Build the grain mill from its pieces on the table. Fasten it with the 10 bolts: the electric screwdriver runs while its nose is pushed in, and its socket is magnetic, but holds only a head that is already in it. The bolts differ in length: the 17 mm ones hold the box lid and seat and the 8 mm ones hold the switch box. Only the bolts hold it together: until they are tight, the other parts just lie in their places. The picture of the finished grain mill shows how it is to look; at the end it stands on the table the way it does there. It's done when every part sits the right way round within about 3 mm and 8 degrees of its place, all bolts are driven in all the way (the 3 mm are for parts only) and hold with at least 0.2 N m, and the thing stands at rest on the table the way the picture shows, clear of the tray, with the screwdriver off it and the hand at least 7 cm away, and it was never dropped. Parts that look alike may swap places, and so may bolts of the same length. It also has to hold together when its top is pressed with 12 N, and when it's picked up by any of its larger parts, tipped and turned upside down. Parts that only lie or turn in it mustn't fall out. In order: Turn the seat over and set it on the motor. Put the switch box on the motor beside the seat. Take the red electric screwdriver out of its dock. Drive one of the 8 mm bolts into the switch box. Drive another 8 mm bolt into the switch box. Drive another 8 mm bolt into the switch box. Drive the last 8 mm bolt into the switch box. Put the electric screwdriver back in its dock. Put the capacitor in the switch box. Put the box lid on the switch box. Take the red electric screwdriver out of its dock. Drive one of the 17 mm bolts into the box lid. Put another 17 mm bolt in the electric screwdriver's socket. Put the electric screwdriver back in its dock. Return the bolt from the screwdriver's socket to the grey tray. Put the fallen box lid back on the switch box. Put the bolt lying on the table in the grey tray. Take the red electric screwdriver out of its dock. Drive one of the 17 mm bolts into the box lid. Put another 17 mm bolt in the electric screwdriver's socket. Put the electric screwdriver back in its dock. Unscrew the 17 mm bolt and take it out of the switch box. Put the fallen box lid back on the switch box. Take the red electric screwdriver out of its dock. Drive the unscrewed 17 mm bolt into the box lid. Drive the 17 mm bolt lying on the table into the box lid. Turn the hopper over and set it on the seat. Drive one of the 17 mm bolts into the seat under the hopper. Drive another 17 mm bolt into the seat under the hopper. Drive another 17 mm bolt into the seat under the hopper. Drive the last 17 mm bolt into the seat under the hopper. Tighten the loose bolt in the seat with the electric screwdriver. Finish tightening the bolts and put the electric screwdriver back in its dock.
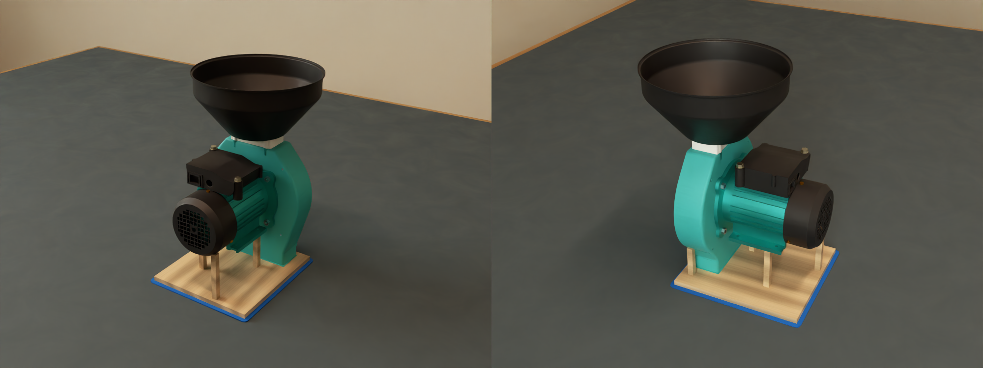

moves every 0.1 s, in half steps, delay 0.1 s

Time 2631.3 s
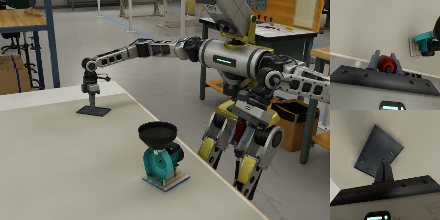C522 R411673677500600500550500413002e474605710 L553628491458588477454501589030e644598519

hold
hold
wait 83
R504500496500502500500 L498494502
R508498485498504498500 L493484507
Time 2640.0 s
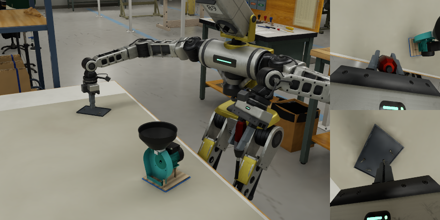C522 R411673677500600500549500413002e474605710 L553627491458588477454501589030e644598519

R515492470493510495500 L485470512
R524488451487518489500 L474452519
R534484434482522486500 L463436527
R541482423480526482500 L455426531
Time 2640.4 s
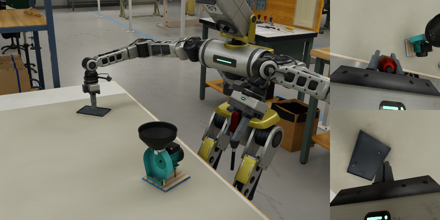C522 R416670667506599491538489408002e474606709 L547617495458588477454501589030e636597516

R544480414480528480500 L450426536
R544478412479528478500 L444430541
R544478412481528478500 L440434541
R546478412481528476500 L439440543e423464493
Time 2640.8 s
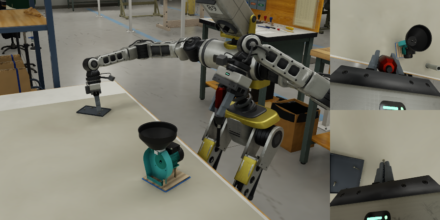C522 R425666650517596476517473405002e473607707 L537604503458588477454501589030e624593512

R546476412481528474500e492504487 L437446548
R546474412483528474500 L433452550
R546474412485526474500 L429458549
R546478414485526472500 L427464551
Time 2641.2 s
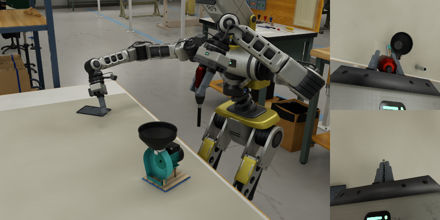C522 R437660627529586457487459410002e470609703 L520591515458588477454501589030e601583513

R544476414484526470500 L428468553
R546474412486524469500 L426470553
R546476412486522469500 L425474551500502502500
R544476414486520467500 L426480553
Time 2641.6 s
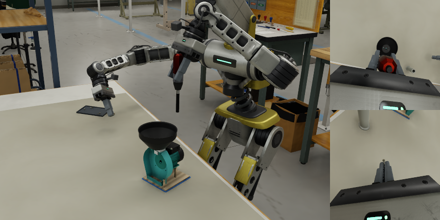C522 R447655608538573442461456419002e469613697 L503585526458588478454500589030e583577519

R544474414488520467500 L424488555
R544474414490520467500 L424498555
R544474414490518465500e494518462 L426512553e441486543
R544474414490516463500 L429526551
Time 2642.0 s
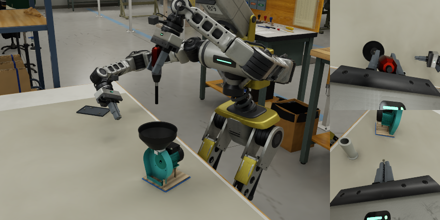C522 R457649588545556431439464430002e467618689 L486585538458588478454500589030e568573528

R544472414490516463500 L435538548
R543474416490514463500 L444548541
R543472416490512463500 L457548529
R543472416492512463500 L472544519
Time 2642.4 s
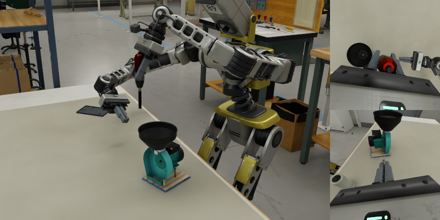C522 R466643569551536422423479439002e467625678 L474595547457588478454500589030e558577535

R539474421492510465500 L485536512
R536476429492508467500 L496522504
R530482444495506472500e507514459 L500510502
R520488463496504482500
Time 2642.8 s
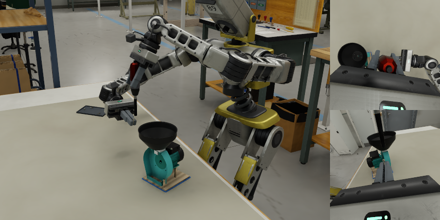C522 R474638553554519418417497445002e468630667 L472601549457588478454500589030e557580535

R510494479499502490500
R503498492500500496500
hold
hold
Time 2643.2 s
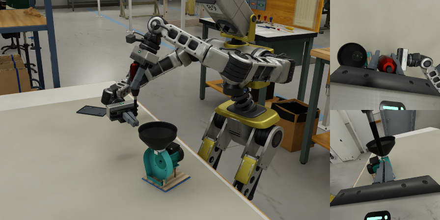C522 R475637550554516417416500446002e469631665 L472601549457588478454500589030e557580535

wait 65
L502500500
L502504500
L500512500
L500516500
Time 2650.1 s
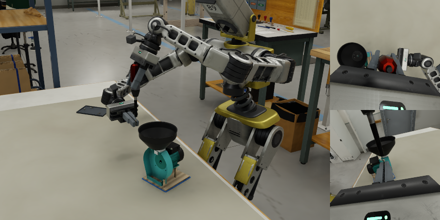C522 R475637551554516417416500446002e469631665 L472602549457588478454500589030e557580535

L500516502
L502514502
R500498500498500498500 L502512500
R500496500491500493500 L500510500
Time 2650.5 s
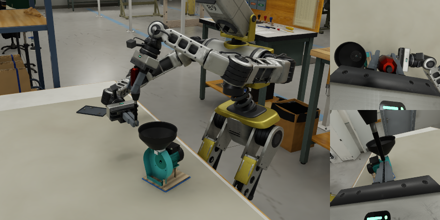C522 R475638551554516417416500446002e469631665 L472605549457587478454500589030e558582534

R502496498482500488509 L500508500
R502496498478500486500 L500508502
R502494498478502488500 L500510502
R502492498485502492500 L500510502
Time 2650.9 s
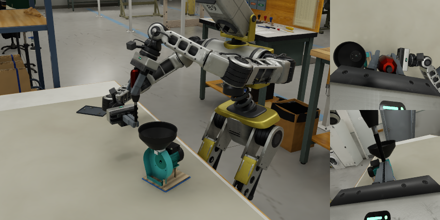C522 R476638550554500416416500446003e473638663 L472607549457587478454500589030e558583534

L500510500
R500496500
hold
L498500502
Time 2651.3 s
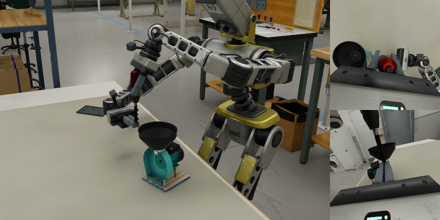C522 R476638550554497416416500446003e474639663 L472607549457587478454500589030e558584533

R502500500500502500500 L500498500
hold
hold
hold
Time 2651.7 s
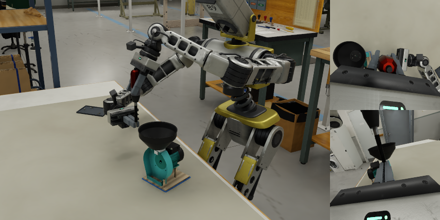C522 R476638550553497415415500447002e474639663 L472607549457588478454500589030e558583534

hold
R500498500
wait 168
R500498500500500500514
R500498500500500500507
R502498500500498500497
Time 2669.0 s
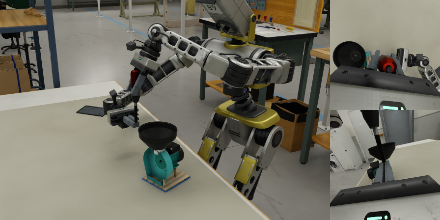C522 R476637550553497415415500447014e474639663 L472607549458588478454500589030e558583534

R500504500500500500497
R500502500500500500497
hold
hold
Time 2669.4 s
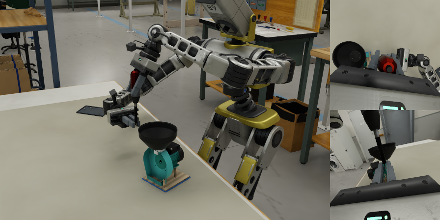C522 R476637550554497416416500446010e474639663 L472607549457588478454500589030e558584534

hold
R500502500500500500496
R500502500500500500497 L502496500
R498502504 L502488500
R493502509 L504478498
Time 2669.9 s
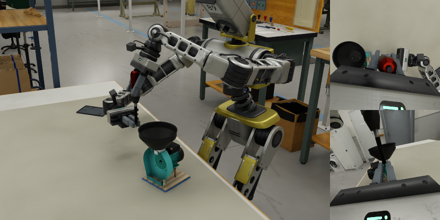C522 R476637550554497416416500446010e474639663 L472607549457588478454500589030e558583534

R486506522502500504500 L509460491
R478510539503500510500 L516442486
R472512556502500520505 L523432477
R468520572504498534500 L532428464
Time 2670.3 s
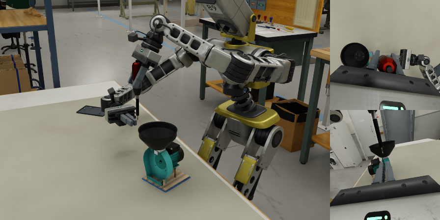C522 R472639556554501416416496446009e473638667 L474597547457588478454500589030e558580534

R465524583507496545500 L541434453
R462526589508494551500 L546446448
R458528592508490553500 L550466444
R458528592509486555500e493454557 L552488442498498500500e550500464
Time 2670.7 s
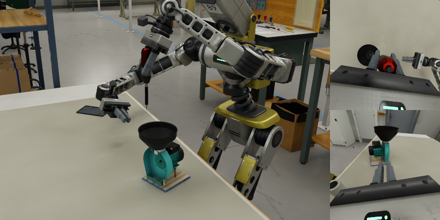C522 R463645578551528419426467442009e471630685 L485584534457588478454500589030e567574528

R458528592511482555500 L548512444
R459528593510480553500 L544532448
R457530594512480551500 L536550460
R457530594512476549500 L525560471
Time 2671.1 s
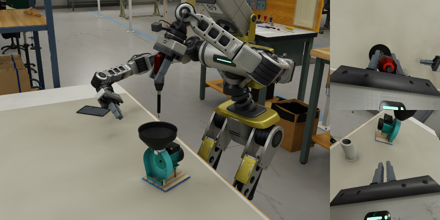C522 R453652599545555429454446429009e471620696 L495591523457587477454501589030e578580520

R455528594514472547500 L514564484
R453526596516472546500 L507562493
R455526596515470545500 L502556500
R459528595517466542500 L502548502e511520493
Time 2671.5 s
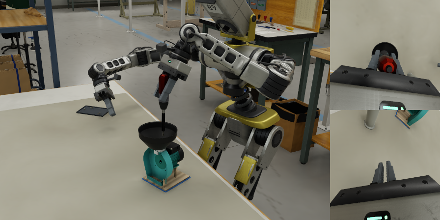C522 R443658620535576445491445417009e472614704 L497605521457587477454501589030e583588516

R457528598517464542500 L500536500
R455526598519464540500 L502524500
R457526598520462536500 L500512502
R457524598522460534500
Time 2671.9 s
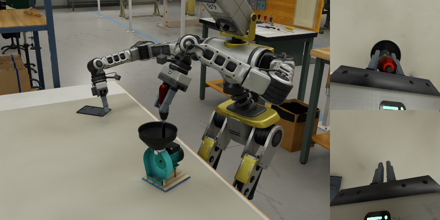C522 R433664642522591466531460414009e474608709 L497611521457587477454501589030e584591516

R455522600524460531500 L500498500
R453522598526458529500
R457522594525460527500
R462520585525464523500
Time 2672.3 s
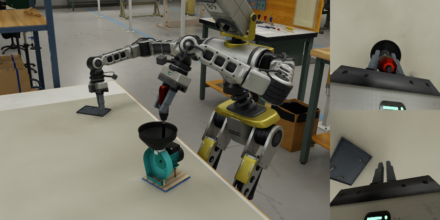C522 R423669664508599488563486424009e476604713 L497611521457587477454501589030e584591516

R470514566520470518504
R479510545513480511500
R489506523509490505500
R497502508
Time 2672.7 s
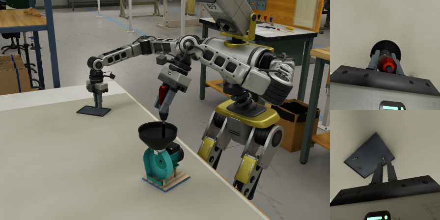C522 R418671675500600500575500434013e477603714 L497611521457587477454501589030e584591516

R500500500
hold
hold
hold
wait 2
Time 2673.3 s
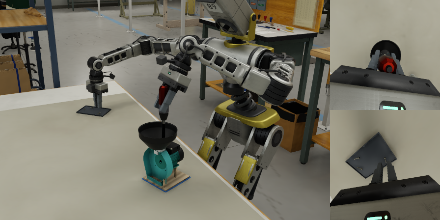C522 R418671675500600501575501434013e477603714 L497611521457587477454501589030e584591516

hold
hold
hold
hold
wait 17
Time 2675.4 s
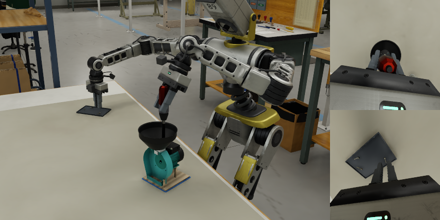C522 R418671675500600501575501434013e477603714 L497611521457587477454501589030e584591516

hold
hold
hold
hold
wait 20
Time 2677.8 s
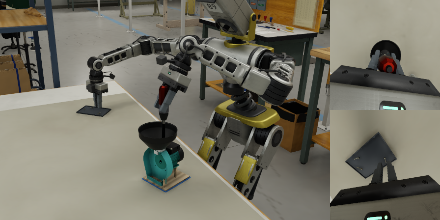C522 R418671675500600501575501434013e477603714 L497611521457587477454501589030e584591516

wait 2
R500504500
R500510500
R500518500
R500524500
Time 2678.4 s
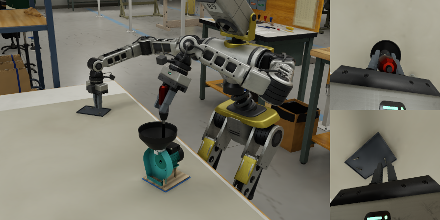C522 R418673675500600501575501434013e477604714 L497611521457587477454501589030e584591516

R500526500
R500524500
R500522500
R500516500
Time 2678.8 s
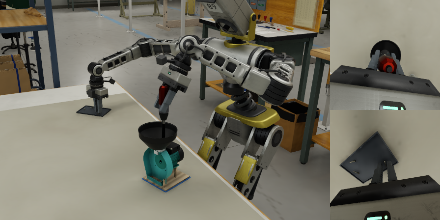C522 R418679675500600501575501434013e477606713 L497611521457587477454501589030e584591516

R500510500
R500506500
R500504500500498500500
hold
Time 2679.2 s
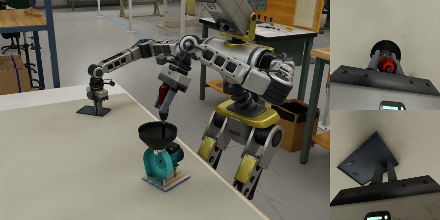C522 R418680675500600501576501435013e477606713 L497611521457587477454501589030e584591516

hold
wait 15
R502500502
hold
hold
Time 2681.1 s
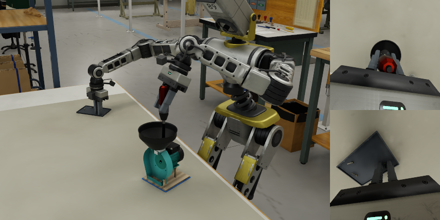C522 R419680675500600501576501435013e477606713 L497611521457587477454501589030e584591516

R500500500500500500497
hold
R500500500500500500497
hold
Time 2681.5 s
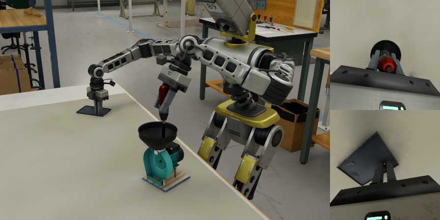C522 R419680675500600501576501435006e477606713 L497611521457587477454501589030e584591516

hold
R498494500
R498488500
R500484500500500500496
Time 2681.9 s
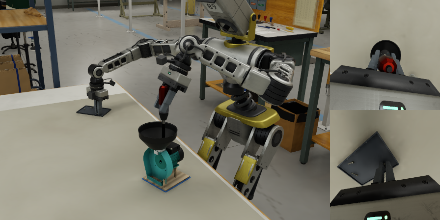C522 R418679675500600501576501435006e477606713 L497611521457587477454501589030e584591516

R500484500500500500497
R500490500
R500496500
hold
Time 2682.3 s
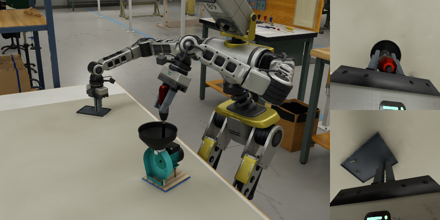C522 R418677675500600501576501435006e477605713 L497611521457587477454501589030e584591516

hold
hold
hold
hold
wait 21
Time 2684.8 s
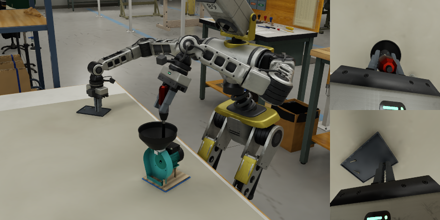C522 R418677675500600501576501435006e477605713 L497611521457587477454501589030e584591516

R500500502
R501502506
R503504510
R503508510
R501510508498500500500
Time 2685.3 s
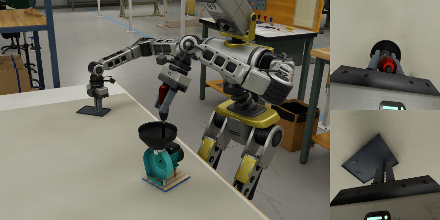C522 R419677676500600501576501435006e477604714 L497611521457587477454501589030e584591516

R501512506
R502512504
R500508500
R500504500
